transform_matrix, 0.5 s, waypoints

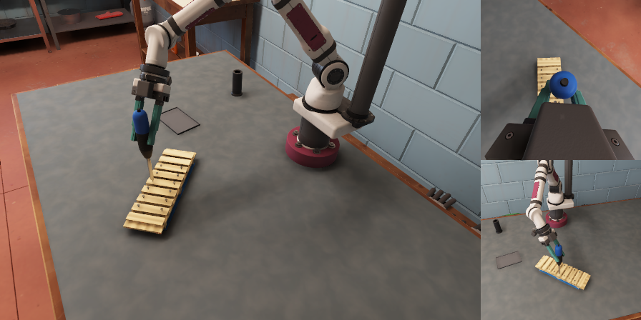R 514 -83 187, 44 37 -82, 64 -76 0, 34. Camera 667 580 685, -42 -63 -66, -85 53 4
matrix: 0.627 0.644 0.438 0.514 0.528 -0.765 0.369 -0.083 0.573 0.000 -0.820 0.187; gripper: 0.034

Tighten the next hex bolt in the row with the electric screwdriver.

matrix: 0.627 0.644 0.438 0.514 0.528 -0.765 0.369 -0.084 0.573 0.000 -0.820 0.183; gripper: 0.000
